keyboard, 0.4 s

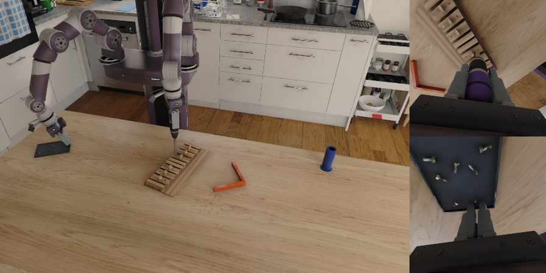R -634 855 1162, 31 94 13, -37 -1 93, 8. L -125 686 1055, -1 100 -1, -30 1 95, 36. Base. Camera 876, 0 58 81, 100 0 0

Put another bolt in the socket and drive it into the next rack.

R> f2 L> x10
